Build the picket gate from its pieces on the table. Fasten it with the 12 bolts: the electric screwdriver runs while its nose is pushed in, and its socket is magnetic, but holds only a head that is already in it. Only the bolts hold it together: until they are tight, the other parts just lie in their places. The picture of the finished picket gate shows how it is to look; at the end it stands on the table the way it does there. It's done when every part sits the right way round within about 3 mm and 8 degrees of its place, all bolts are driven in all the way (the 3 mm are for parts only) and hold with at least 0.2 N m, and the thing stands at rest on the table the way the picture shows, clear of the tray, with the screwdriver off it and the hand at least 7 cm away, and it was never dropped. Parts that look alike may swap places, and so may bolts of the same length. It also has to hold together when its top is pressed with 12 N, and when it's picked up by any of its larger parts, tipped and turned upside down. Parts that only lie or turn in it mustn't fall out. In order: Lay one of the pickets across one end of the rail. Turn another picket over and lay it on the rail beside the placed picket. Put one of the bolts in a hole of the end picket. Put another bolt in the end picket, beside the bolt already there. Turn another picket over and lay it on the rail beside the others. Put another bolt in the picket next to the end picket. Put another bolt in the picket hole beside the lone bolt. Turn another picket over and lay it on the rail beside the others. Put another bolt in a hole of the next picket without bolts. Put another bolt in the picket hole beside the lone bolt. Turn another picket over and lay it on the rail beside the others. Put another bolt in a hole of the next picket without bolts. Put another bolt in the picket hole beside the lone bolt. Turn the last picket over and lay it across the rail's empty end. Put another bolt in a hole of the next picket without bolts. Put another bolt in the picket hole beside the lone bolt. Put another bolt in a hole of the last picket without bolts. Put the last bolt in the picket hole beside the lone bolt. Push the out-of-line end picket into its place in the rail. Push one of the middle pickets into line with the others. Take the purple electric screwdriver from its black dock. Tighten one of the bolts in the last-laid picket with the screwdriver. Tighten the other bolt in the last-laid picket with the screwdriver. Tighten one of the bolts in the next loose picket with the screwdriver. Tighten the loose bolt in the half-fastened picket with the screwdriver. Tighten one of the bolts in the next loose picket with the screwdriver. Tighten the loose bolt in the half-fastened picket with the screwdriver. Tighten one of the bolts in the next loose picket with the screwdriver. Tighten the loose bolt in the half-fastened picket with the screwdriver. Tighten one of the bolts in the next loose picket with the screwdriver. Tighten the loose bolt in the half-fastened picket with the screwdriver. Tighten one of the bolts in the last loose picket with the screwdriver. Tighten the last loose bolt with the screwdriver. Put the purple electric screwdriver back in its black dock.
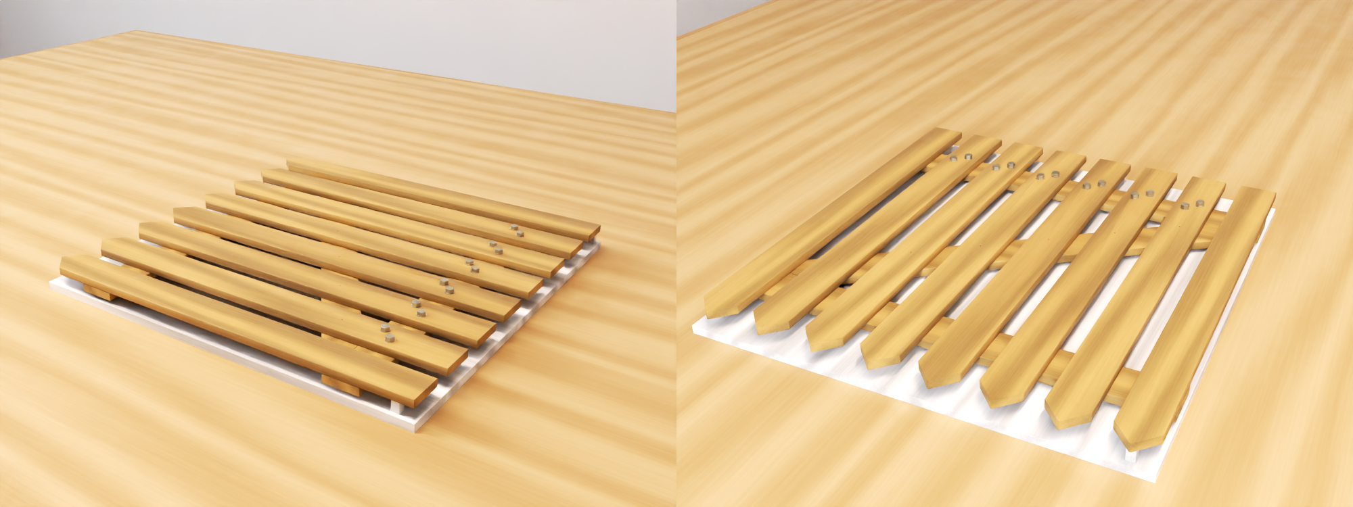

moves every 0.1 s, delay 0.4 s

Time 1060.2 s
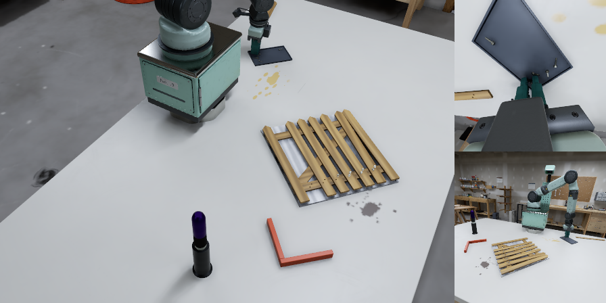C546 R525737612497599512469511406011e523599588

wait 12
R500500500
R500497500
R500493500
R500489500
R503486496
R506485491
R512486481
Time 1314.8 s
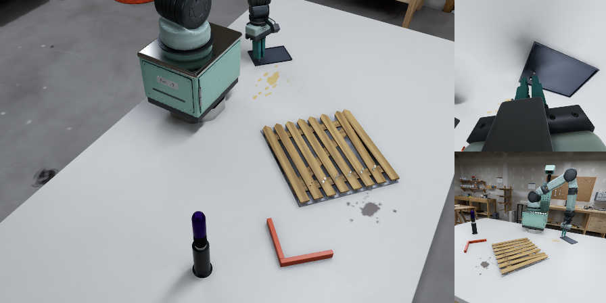C546 R528734597505599490567504574011e518595590

R500502500
R500501500
hold
hold
hold
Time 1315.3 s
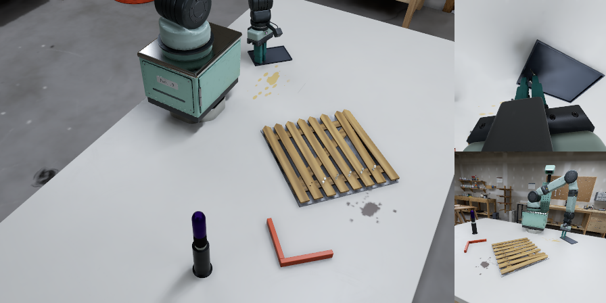C546 R529738597505599490563505577011e519599591

hold
hold
R500501500
hold
R500502500
R500502500500500500496
hold
hold
R501501501
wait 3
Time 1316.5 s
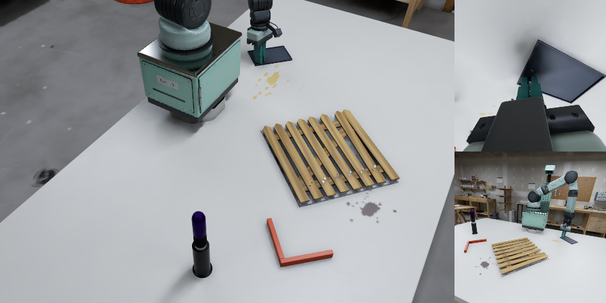C546 R529738597505599490564505577006e519599592

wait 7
R500499500
R500496500
R500491500
R500488500500501500500
R502486498500504500500
R505486494500508501500
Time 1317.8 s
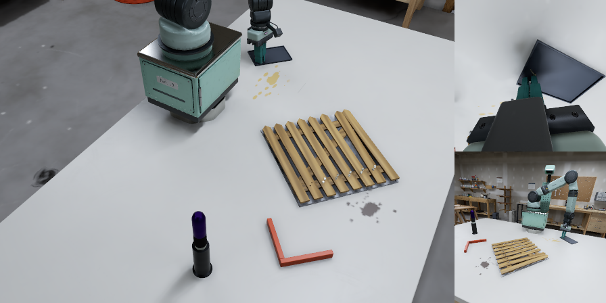C546 R529737597505599490563505577006e519598591

R509487489501514501500
R513489483501521500500
R517491478501527500500
R519492474501530501500
R520492472501532501500
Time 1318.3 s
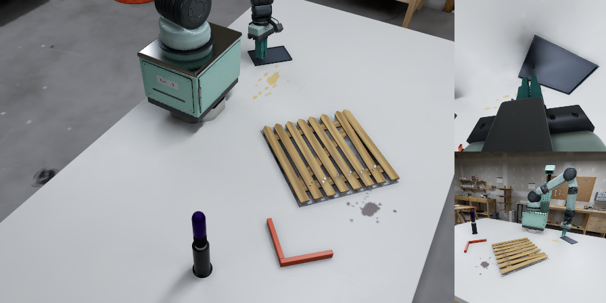C546 R530732596504599490568505573006e521594586

R519493472501532500500
R518495472501531500500
R518496472500532500500
R519496472500532500500
R519496473501532500500
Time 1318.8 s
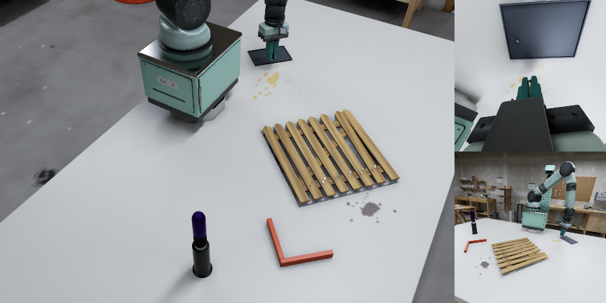C546 R539726583498600492596505528006e530589568

R519498473501531499500
R519499472500532499500
R518500473500532500500
R517501473500531500500
R517501473500531499500
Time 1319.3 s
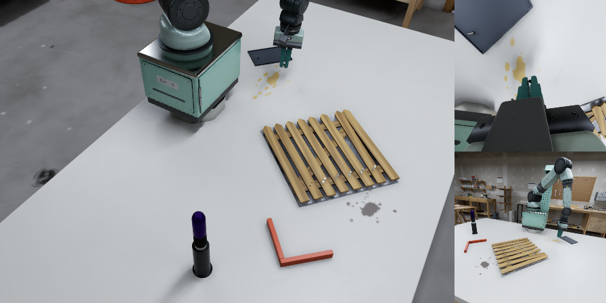C546 R549724568494600496595505470006e536587554

R518500472500532499500
R518499473500532499500
R518499474500531499500
R518499473500531499500
R519499472500532499500
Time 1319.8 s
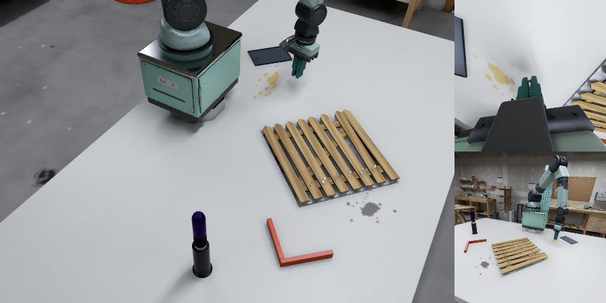C546 R559724553494600500563504422006e540588542

R520500472500532499500
R521500472499532500500
R519501473499532500500
R518501474499531499500
R518501474499531499500
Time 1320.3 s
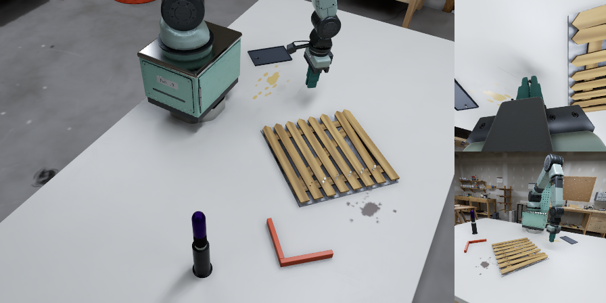C546 R568724541495600503516503401006e541589534

R518501474499532500500
R517502474499532500500
R518502473499532499500
R518502474499531500500
R519503474498531500500
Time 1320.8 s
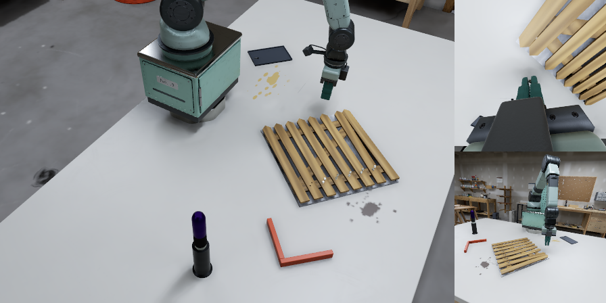C546 R578724526498600503459502409006e543592528

R519502475498531500500
R519503474499531500500
R517505476499528500500
R514507479499525500500
R510509486499518500500
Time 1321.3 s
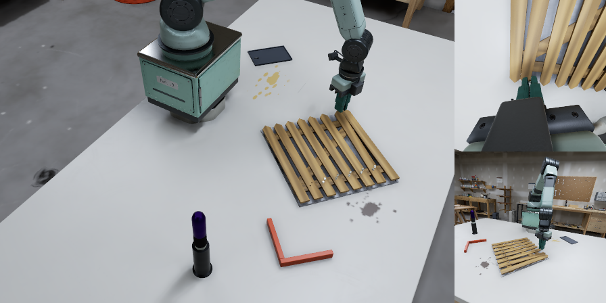C546 R587725512500600502415501447006e547597526

R507511489499512500500
R504510495
R501507498
R500503500500500500500
R500501500
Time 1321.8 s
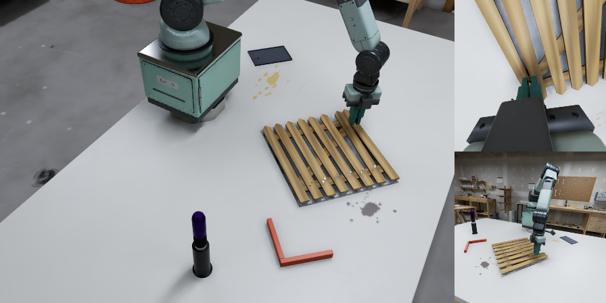C546 R595728501500600500400500492006e551606526

hold
hold
hold
hold
hold
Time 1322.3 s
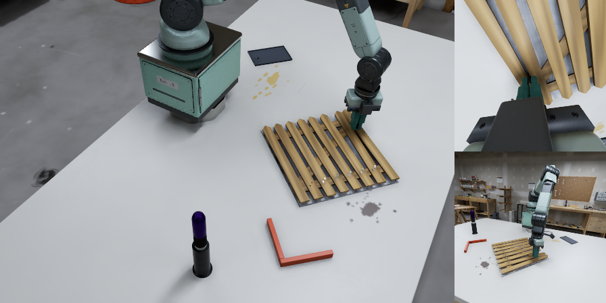C546 R596731499499600500400499497006e553609525

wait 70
R500501500
R500503499500499500500
R500505499
R500505499501499500500
R501504500
R501501500500499500500
hold
hold
hold
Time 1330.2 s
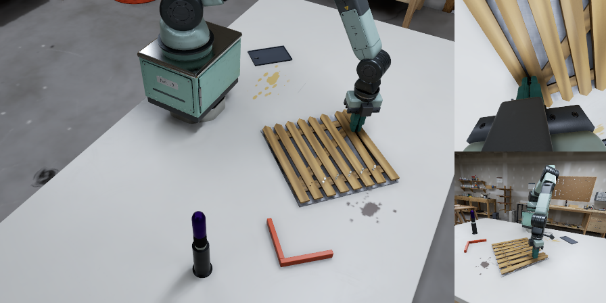C546 R596733499499600501400499495006e553611524

hold
hold
hold
hold
hold
R499500501
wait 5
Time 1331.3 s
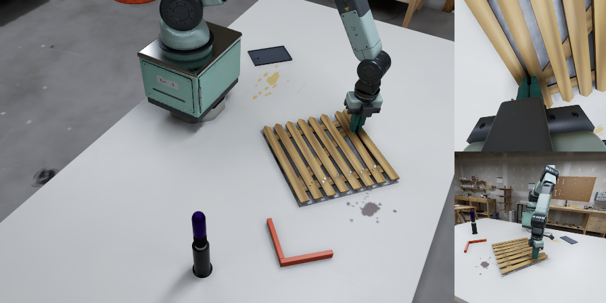C546 R596733499499600501400499495006e553610525

hold
hold
hold
R500500500500500500507
hold
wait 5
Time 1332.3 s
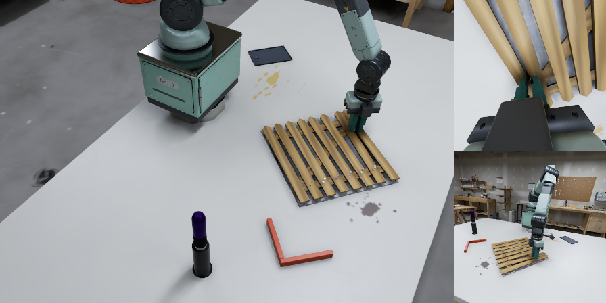C546 R596733499499600501400499495013e553610525

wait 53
R500500498
R500500496
R500501494
R500501493
hold
hold
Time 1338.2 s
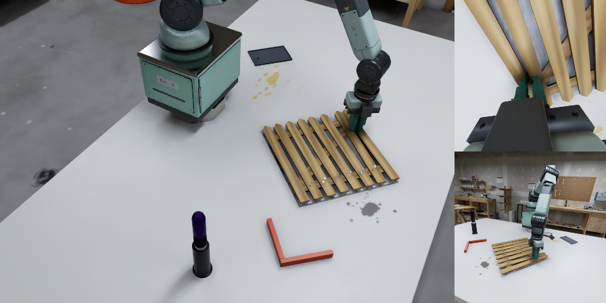C546 R596733499499600501400499495013e553611524

hold
hold
hold
hold
hold
hold
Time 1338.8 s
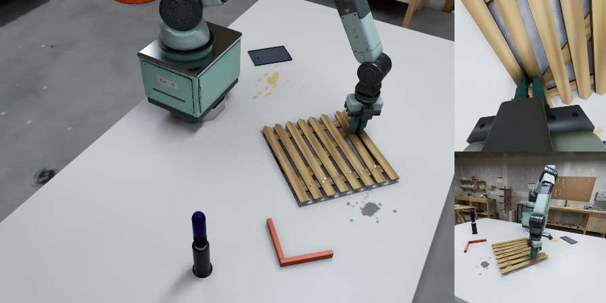C546 R596733497499600501400499495013e553611523

hold
R500501499
hold
R500501499
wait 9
R499499500
hold
hold
hold
hold
hold
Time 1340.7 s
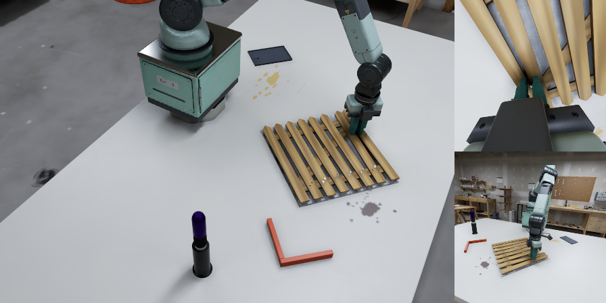C546 R596734497499600501400499495013e553611523

hold
hold
hold
hold
R501500500
hold
R501500500
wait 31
R500500500500500500497
R500500500500500499508
hold
R500500500500500500497
R500500500500500500497
hold
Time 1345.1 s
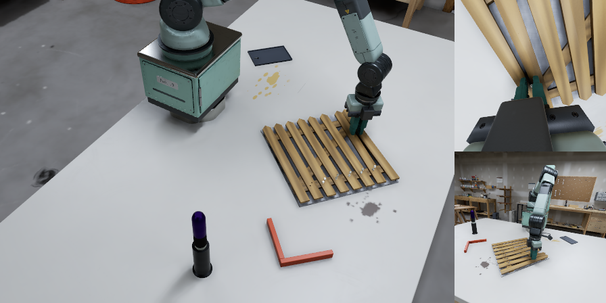C546 R597734497499600501400500495013e553611522

hold
R500500500500500500508
R500500500500500500497
R500500500500500500497
hold
hold
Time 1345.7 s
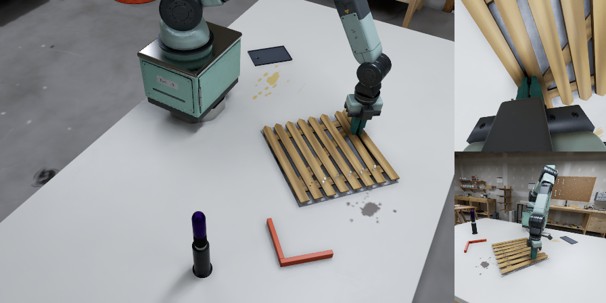C546 R597734497500600501400500495009e553611522

hold
hold
hold
hold
hold
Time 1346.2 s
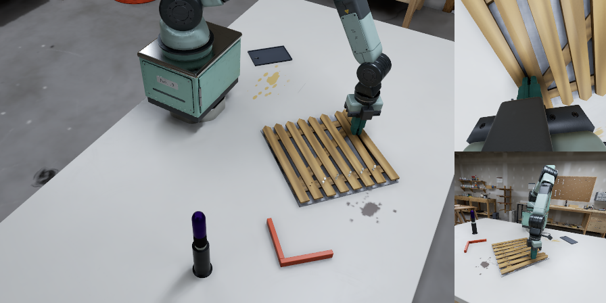C546 R597734497500600501400500495005e553611522

hold
hold
hold
hold
hold
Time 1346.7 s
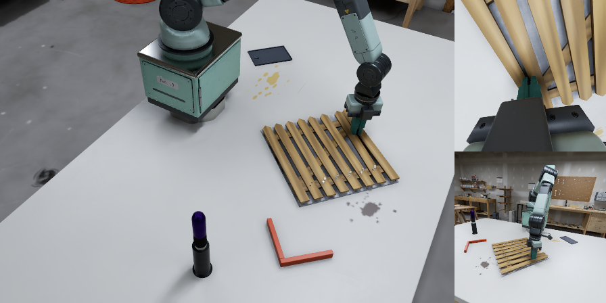C546 R597734497500600501400500495005e553611522

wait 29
R500500500500500500497
R500498500
R500496499
R500493499500500500506
R500491500
R500488500
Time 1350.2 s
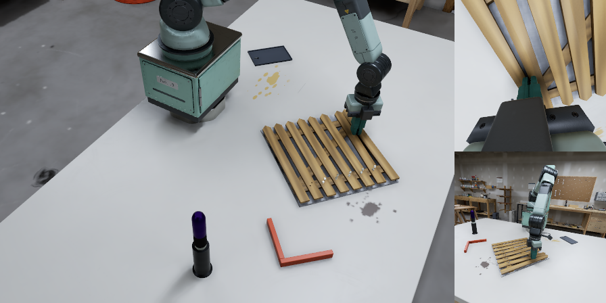C546 R597734497500600501400500495005e553611522

R499488499
R497488496
R493489491500499501500
R487492483500498501500
R482495475500497500500
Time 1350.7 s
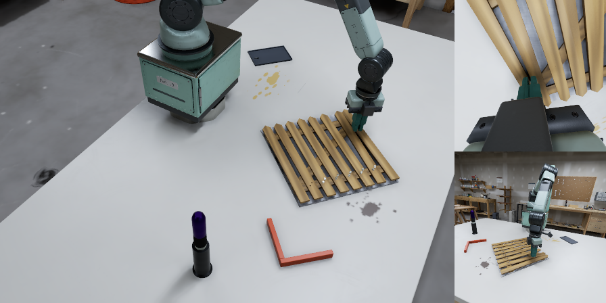C546 R596728496500600501400500495005e552607523

R475497466500496500500
R471499461500495500500
R471500460500495500500
R471500460500495500500e489495470
R471499460500495500500
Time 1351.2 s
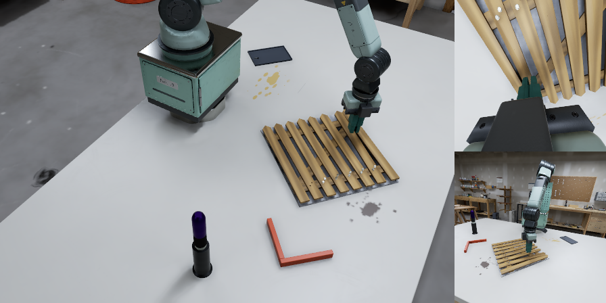C546 R590725488500600501400500491005e549603518

R471499462500495500500
R470500461500495500500
R469502460500495500500
R471504462500496500500
R473505465500496500500
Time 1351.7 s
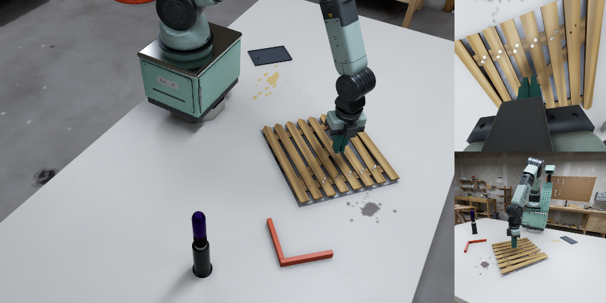C546 R573724465500600501402500481005e541599499

R480506473500497500500
R485507481500498500500
R492506491
R497504496500499500500
R500503499
